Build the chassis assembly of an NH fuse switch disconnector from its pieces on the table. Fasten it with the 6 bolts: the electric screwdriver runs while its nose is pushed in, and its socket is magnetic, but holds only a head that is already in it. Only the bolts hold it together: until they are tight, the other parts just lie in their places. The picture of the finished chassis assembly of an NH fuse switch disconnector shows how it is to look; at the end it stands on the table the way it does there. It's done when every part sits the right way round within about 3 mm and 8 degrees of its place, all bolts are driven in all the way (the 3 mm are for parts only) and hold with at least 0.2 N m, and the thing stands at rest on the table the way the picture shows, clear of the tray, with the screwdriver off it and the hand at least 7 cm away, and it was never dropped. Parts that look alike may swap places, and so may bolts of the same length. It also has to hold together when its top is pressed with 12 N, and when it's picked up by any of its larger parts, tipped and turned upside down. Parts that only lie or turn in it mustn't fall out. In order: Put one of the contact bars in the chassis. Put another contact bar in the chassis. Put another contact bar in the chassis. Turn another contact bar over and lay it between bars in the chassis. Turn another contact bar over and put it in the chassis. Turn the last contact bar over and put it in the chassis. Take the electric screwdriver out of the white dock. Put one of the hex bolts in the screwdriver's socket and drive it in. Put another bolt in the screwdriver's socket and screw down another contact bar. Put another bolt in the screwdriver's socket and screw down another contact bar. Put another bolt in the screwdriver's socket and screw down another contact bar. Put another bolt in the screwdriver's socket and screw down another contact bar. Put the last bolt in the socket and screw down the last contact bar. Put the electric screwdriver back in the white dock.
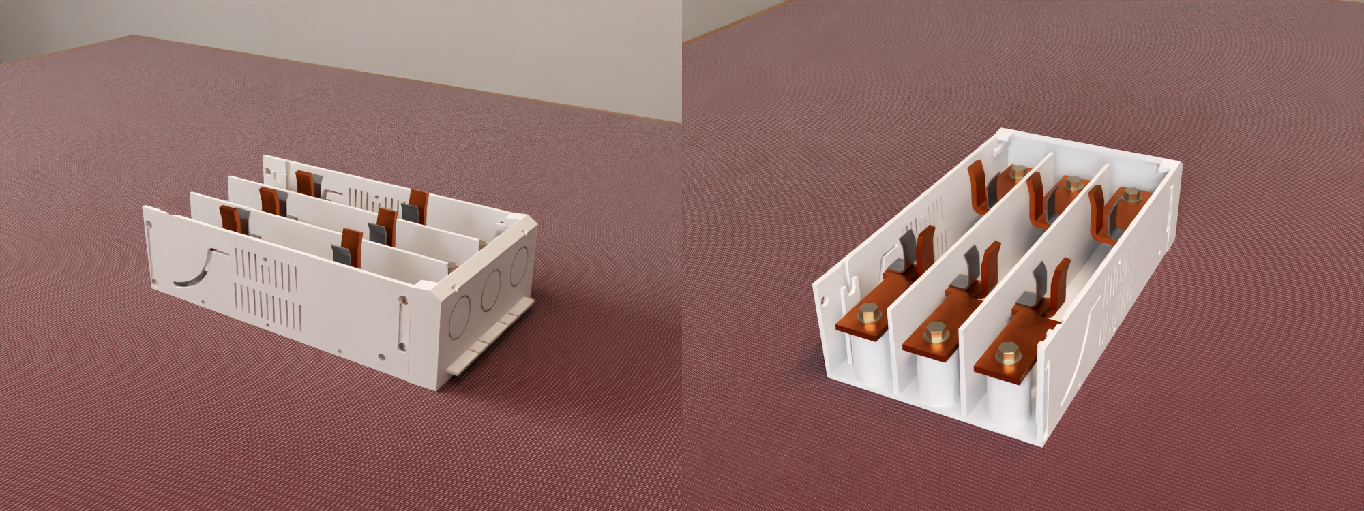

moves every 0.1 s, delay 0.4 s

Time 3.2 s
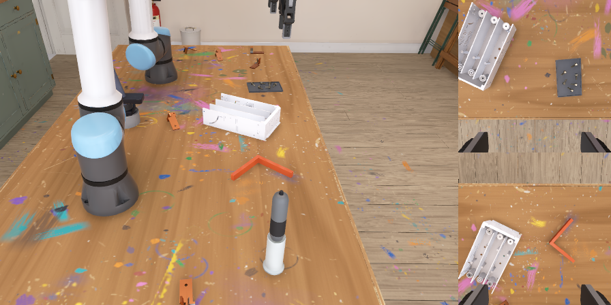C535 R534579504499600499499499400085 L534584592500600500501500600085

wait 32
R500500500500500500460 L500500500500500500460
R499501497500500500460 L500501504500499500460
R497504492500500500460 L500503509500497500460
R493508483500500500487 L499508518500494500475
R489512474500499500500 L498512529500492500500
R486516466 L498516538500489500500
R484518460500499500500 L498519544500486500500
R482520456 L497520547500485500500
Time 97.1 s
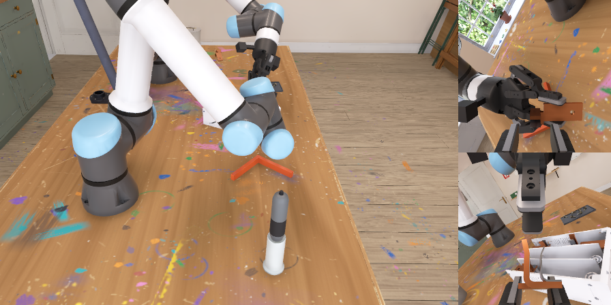C535 R510639505478519596587548510026 L517623513478557421457567560033

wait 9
L500501499
L499503497
L498506493501500501500
L496510488501499501500
L495511485500499501500
L496510487
L497507491
L498504495
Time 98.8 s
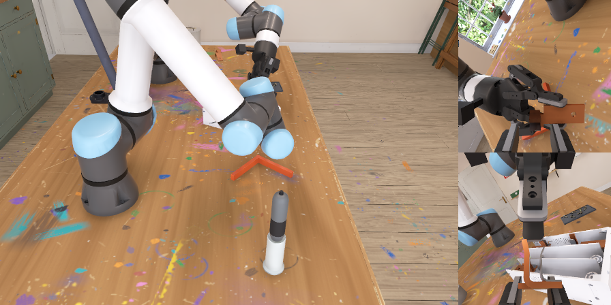C535 R510639505478520596587548510026 L516625511478558421456566561033

L500502497
hold
hold
L500500501500500500467
hold
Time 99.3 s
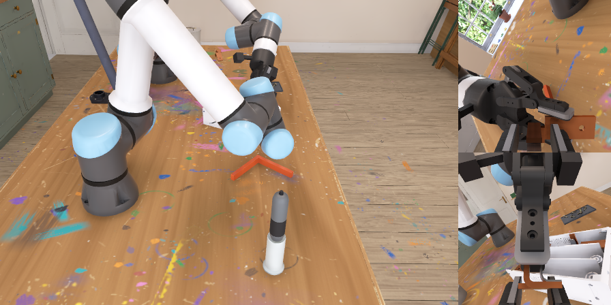C535 R510639505478519596587548510026 L515629505478557421456566561033

hold
L500500500
hold
hold
hold
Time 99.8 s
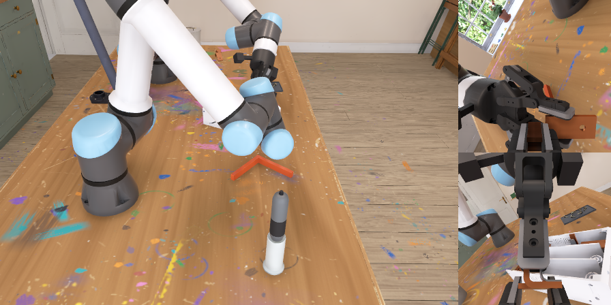C535 R510639505478519596587548510026 L515629505478557421456566561013

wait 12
R500500500500500500524
hold
hold
hold
R500500499
R501499496
R502498491
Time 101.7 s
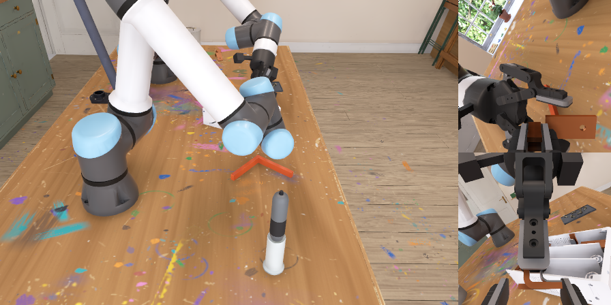C535 R510639505478520596587548510052 L515629505478557421456566561012

R503497485
R504496480499500498500 L499500501501500500500
R505494479497499496500 L498501504503499501500
R505492481494498492500 L496502509506497502500
R502492489490496487500 L493504518511495503500
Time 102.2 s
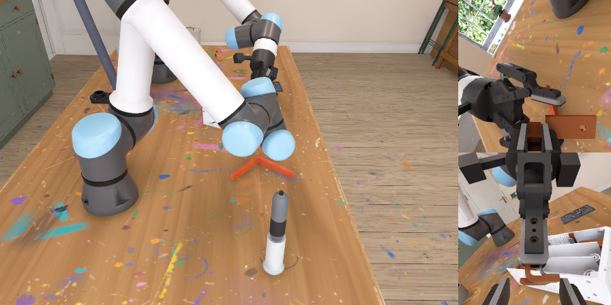C535 R511638502478520596587548510050 L515629505478557421456566561012

R501491495486494482482 L490506526517492504500
R500491501483492480500 L488507532522490504500
R500491503481491478500 L485508536525488504500
R500490504481490478500 L484508539526486504500
R500489504481488479500 L483509541527485503500
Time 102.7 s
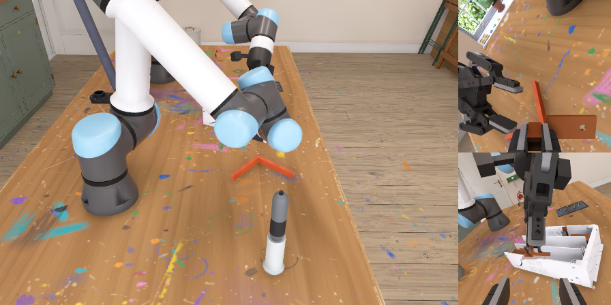C535 R513635493479534592593535509050 L512631511480566427449556565012

R499490504480486481500 L484509541527485501500
R499490504480485481500 L483509541526484500500
R500490504480484482500 L483509540525483498500
R500490504480483484500 L485510536522484497500
R500490503479483486500 L488513529518488497500
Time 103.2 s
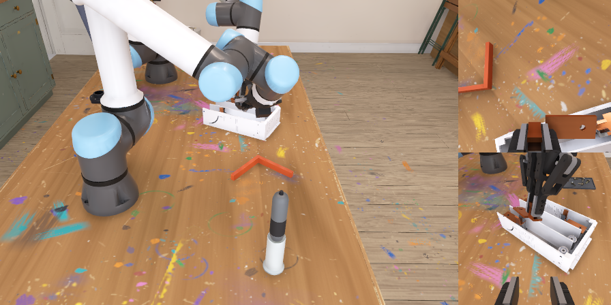C535 R513630494483569570597501523032 L504636532489591459429521567012

R500490503479482488500 L491516521514491498500
R500490504479481489500 L494517512509494498500
R500491503480482491500 L497515505
R499491503483484494500 L499510502
R500493502486488496500 L500505500
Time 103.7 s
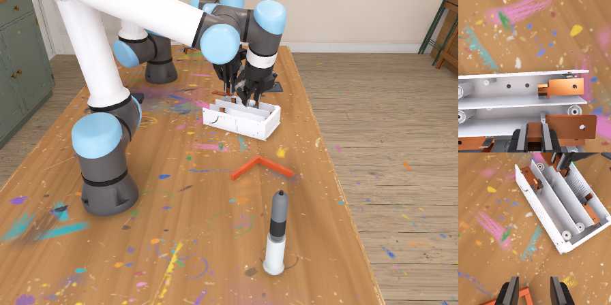C535 R513624496491594534582488556032 L496642550498600494413501549012

R500496501491492498500
R500498501495495499500 L500500500
hold
hold
hold
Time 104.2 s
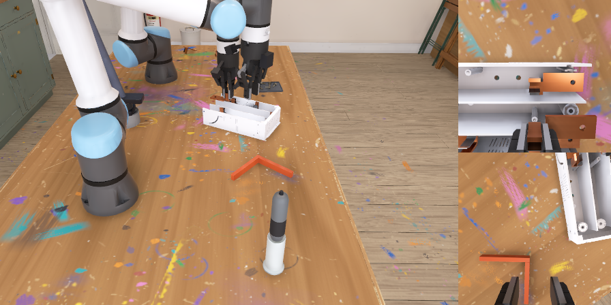C535 R513620497499600502561499579032 L495648553500600500411500546012

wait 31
L500502500
L500504500
L500509501501500500500
L500513501
L500515500
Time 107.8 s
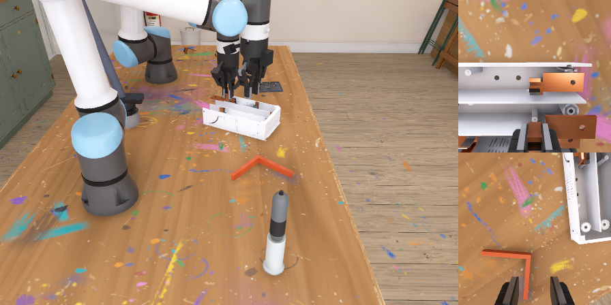C535 R513619497499600499559501581032 L495648553500600499411500546012

L499513499
L499509500
L500506501
L501503500
L500502500
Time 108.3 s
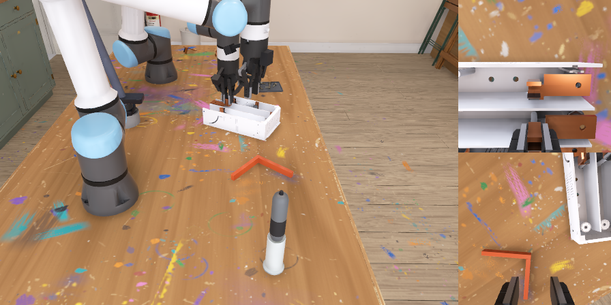C535 R513619497499600499559501581032 L495654553500600500411499546012

L500501500
hold
hold
hold
hold
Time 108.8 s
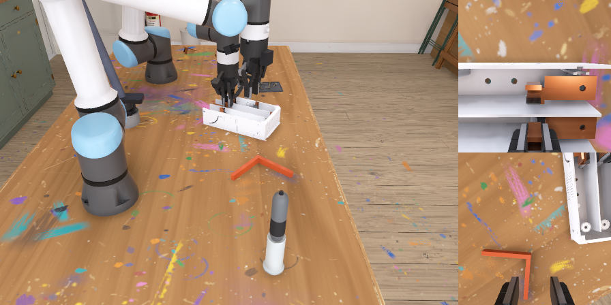C535 R513619497499600499559501581032 L495657553500600500411500546012

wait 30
L500501500
L500502499
hold
L501501500
L501502500
L500502500
L500502500
hold
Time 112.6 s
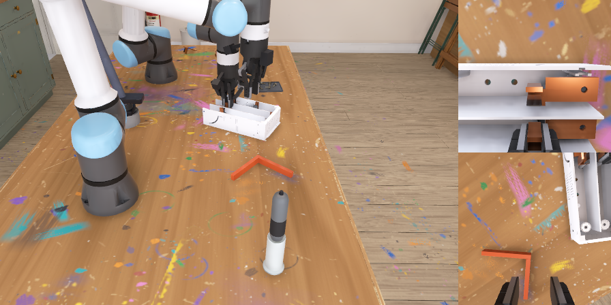C535 R513619497499600499559501581032 L495657553500600500411500546012

L500502500
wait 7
L500502500500500500520
hold
hold
hold
L500497500
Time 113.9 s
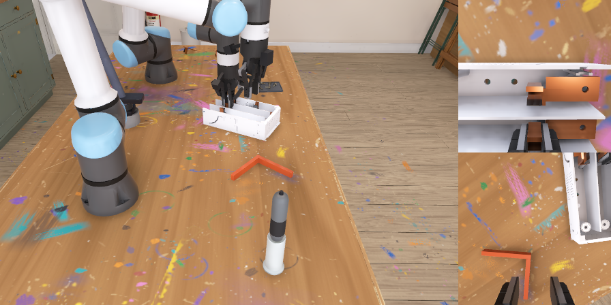C535 R513619497499600499559501581032 L495658553500600500411500546012

L500492500
L500485500
L500476500
L500474500
L500481500
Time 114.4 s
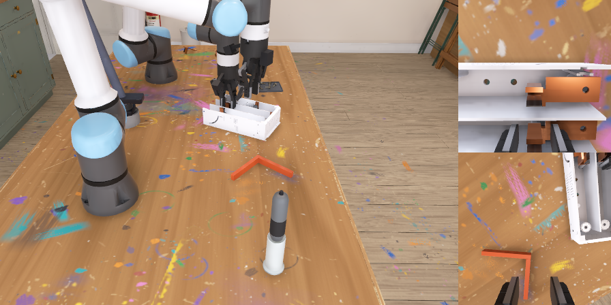C535 R513619497499600499559501581032 L495658553500600501411500546033

L500490500
hold
L501499500
hold
L500500500
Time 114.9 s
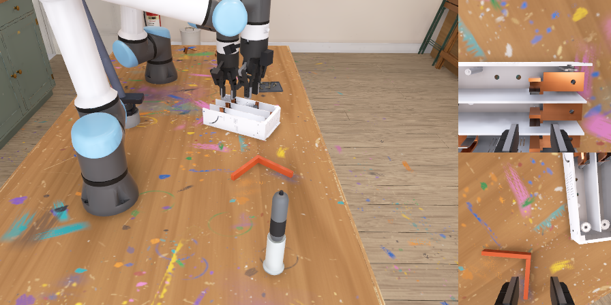C535 R513619497499600499559501581032 L495647553500600500411500546032

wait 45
L500499500
L500495501
L499490504499499500500
L499485511499498500500
L498482520499497499510
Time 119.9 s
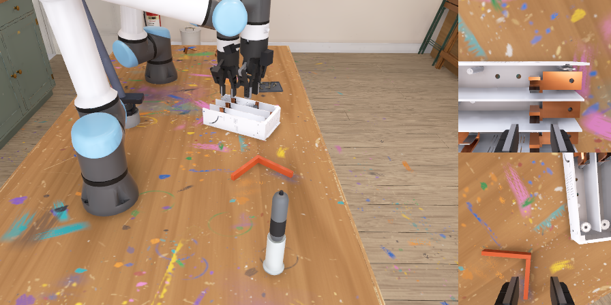C535 R513619497499600499559501581032 L495646553500600500411500546032

L497481532498496499500
L497482541497494499500
L496485547497493499500
L495490550497493500500
L495494551497493500500
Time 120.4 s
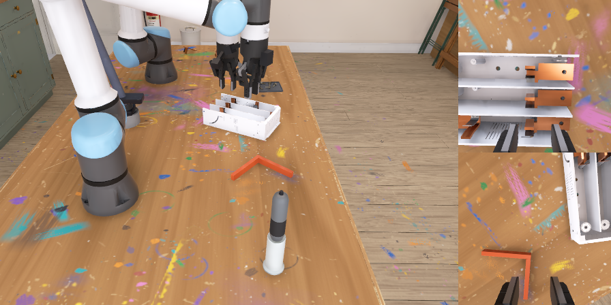C535 R513619497499600499559501581032 L495640558501600499410501544044

L495497551497493499500
L496499551497493499500
L496501552497493500500
L496502553497493500500
L496502553497493500500
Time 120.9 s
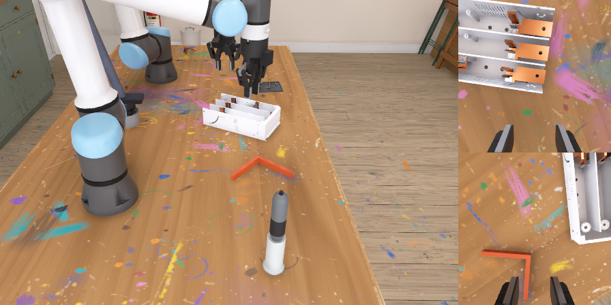C535 R513619497499600499559501581032 L492633581503600493406505533042

L496501551497493500500
L495501551497493501500
L495501552497492501500
L495502553497492501500
L495502553497493501500
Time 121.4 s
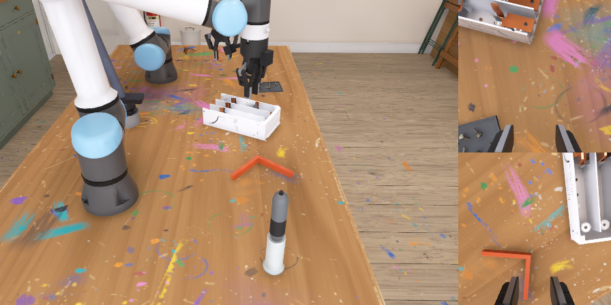C535 R513619497499600499559501581032 L490633609506599485402509520042

L495502553497493501500
L496501552496493501500
L496502553496493501500
L496502553496493502500
L496502553496493502500
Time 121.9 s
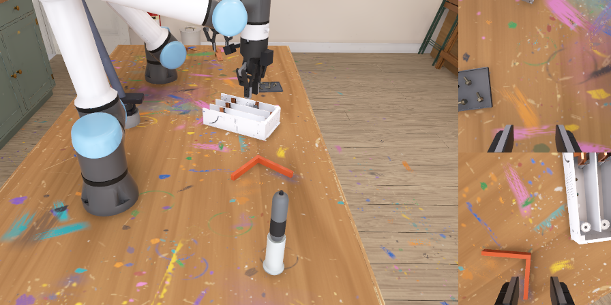C535 R513619497499600499559501581032 L487634640508597478401510504042

L496502553497494502500
L495503553497493502500
L495503552496493501500
L496505553496493501500
L496508553496493502500
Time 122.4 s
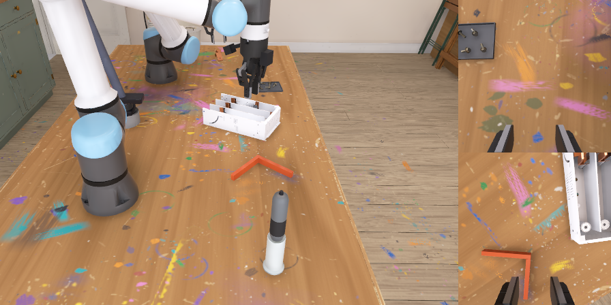C535 R513619497499600499559501581032 L484635666511595471401509491042

L496511550496494502500
L497514548496494501500
L497517546496494501500
L498520537497495501500
L499522527498496501500
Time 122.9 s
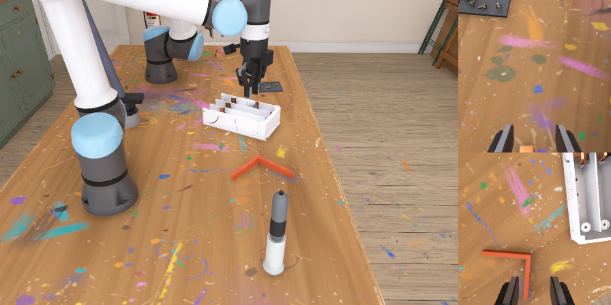C535 R513619497499600499559501581032 L481637698513592464403505477042

L501522514499497501500
L502520505
L502513499
L501507498
L500503498
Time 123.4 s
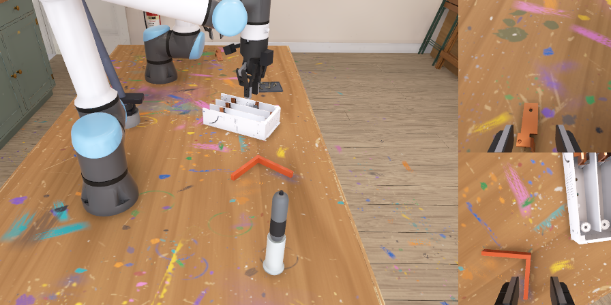C535 R513619497499600499559501581032 L480647719515590458405500467042

hold
hold
hold
hold
hold
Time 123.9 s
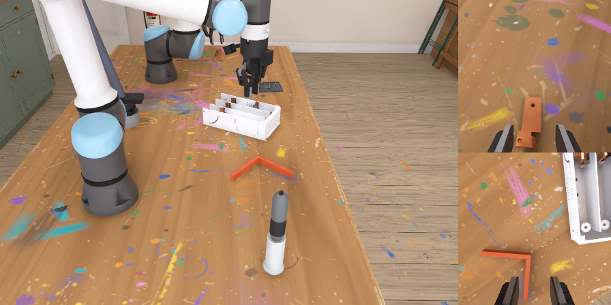C535 R513619497499600499559501581032 L480653720515590458406500466042

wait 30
L501501500
L501504500500501500500
L502510499500502500500
L502517497500503500500
L503522496500504500500
L503523493500503500500
L503521492501502500500
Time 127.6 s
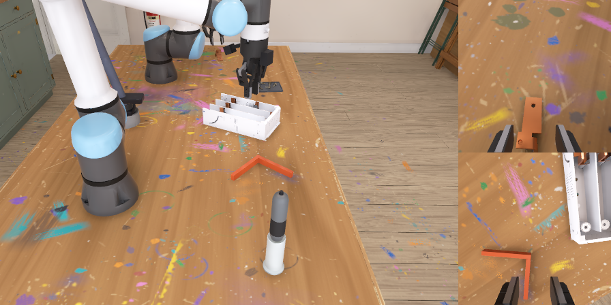C535 R513619497499600499559501581032 L480655720514590459406500467042

L503517494
L502512495
L501506497
L500502499
L500501499
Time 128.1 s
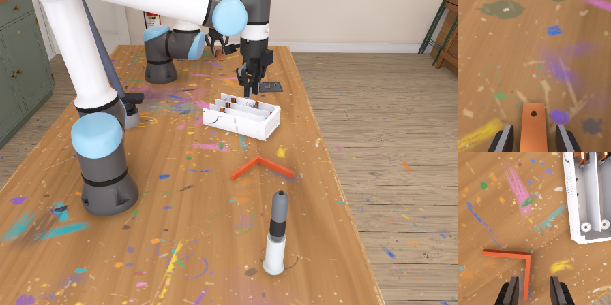C535 R513619497499600499559501581032 L482666717512590458404500472042

hold
hold
L500500500500500500460
L500500500500500500460
L500500500500500500465
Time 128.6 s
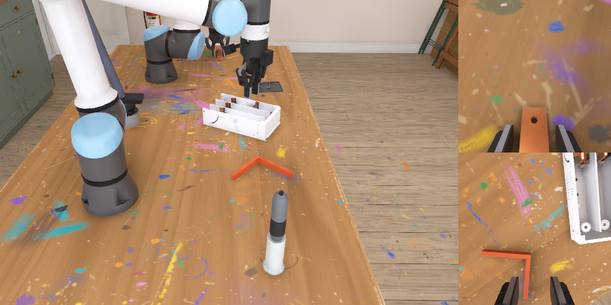C535 R513619497499600499559501581032 L483669716512590458404500472042

L500500500
hold
hold
hold
hold
hold
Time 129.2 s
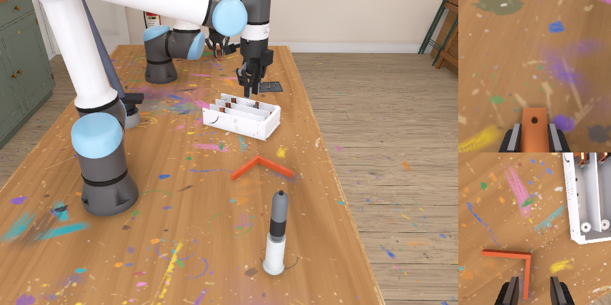C535 R513619497499600499559501581032 L483669716512590458404500472026

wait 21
R499500503500502499500 L500497500
R498500507501505499500 L500492500
R496500516503512498500 L500483498499499501500
R494499526504519497500 L501475495498497502500
R492498537506526496500 L503472486494493505500
R490498545508531495500 L504474475490489509500
R490499549510534496500 L506480463486484513500
R490499549511534497500 L508487455483480517500
R489499550513534497500 L508492449481478521500
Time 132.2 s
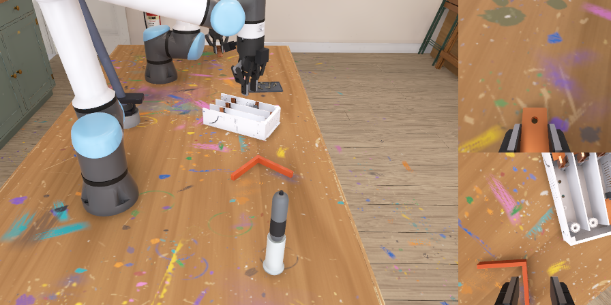C535 R511619504502600502572497569032 L483662715512590458405499470026

R489498551514534498500 L507493447480478523500
R489498552515535499500 L508493445480479525500
R489498551515534500500 L508493446481481527500
R488498550516533501500 L509492447483483528500
R488498550518533502500 L510492447483484529500
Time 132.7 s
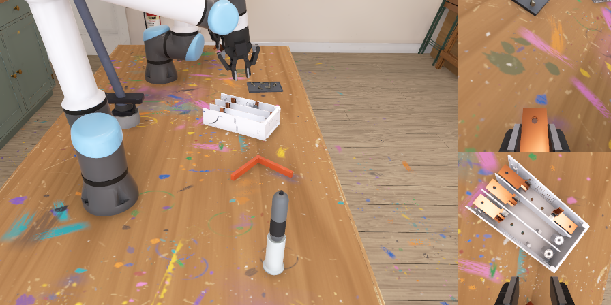C535 R505619530515598514598483512032 L486652694505579439423464447026

R489498550518532502500 L509493447484485530500
R490498550519531503500 L509493448484487531500
R490498550520531504500 L509492448485489532500
R490498549521530505500 L508492448485491533500
R491498549521528505500 L507492448486493534500
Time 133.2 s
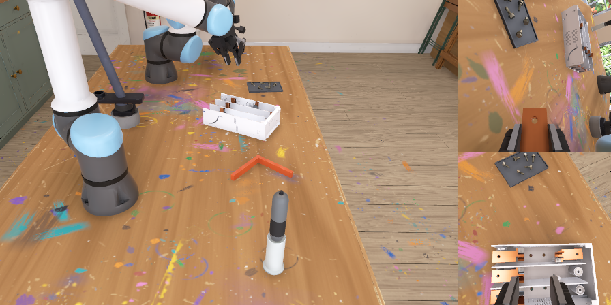C535 R499618558528592526583490446032 L491648664496555417475419447026

R491499547521527506500 L508492448487494534500
R494503543519523505500 L509492448487496535500
R498507536515517504500 L509493449488499535500
R503510526510510503500 L508494454489500532500
R506512517505505501500 L507495460491501528500
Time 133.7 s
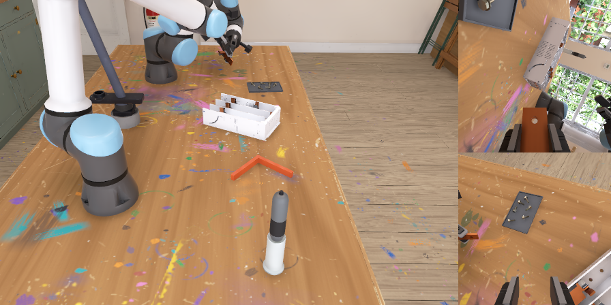C535 R493617585540584537539521411032 L496644635487526404537412471026

R506510509 L505496472494501520500
R504507505501500500500 L503498483496501512500
L502500493497500506500
L501500497
hold
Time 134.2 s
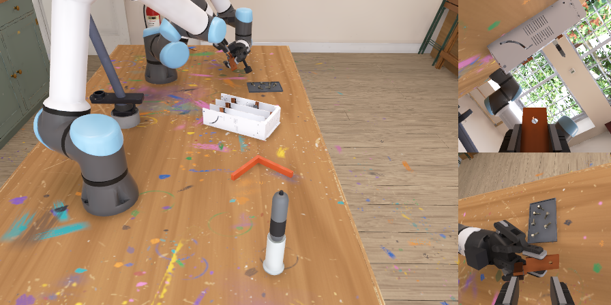C535 R492621602546578543510544411032 L500640609481497402583445486026

hold
hold
hold
hold
hold
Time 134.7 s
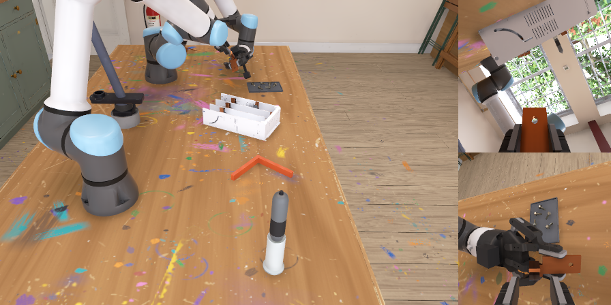C535 R493622604546577544510544411032 L501640604481490402588455488026

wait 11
R501503501
R503506503501499500500
R506511507
R509515509
R509514508
R507511506
R503507504
R501504502
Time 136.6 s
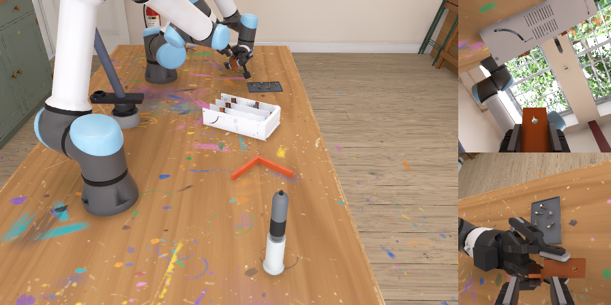C535 R495626606545577545511545411032 L501640604481490402588455488026

hold
hold
R500500500501499500468
hold
R500500500500500500500
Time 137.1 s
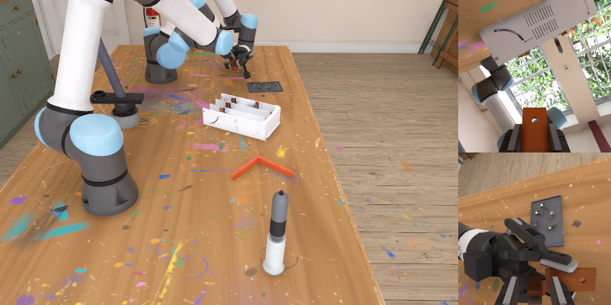C535 R498630608545577545511545411032 L501640604481490402588455488026

hold
L500500500
hold
hold
hold
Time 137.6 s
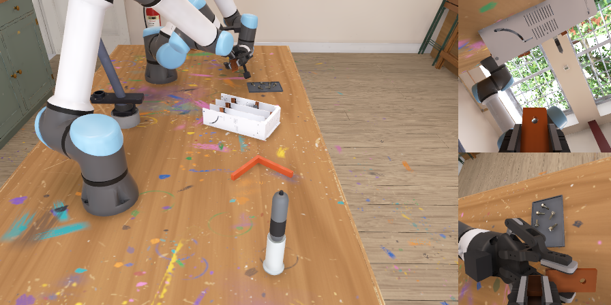C535 R498630608545577546511546412013 L501640604481490402588455488026

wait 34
L500500500500500500524
hold
hold
hold
hold
L500500502
L501500506
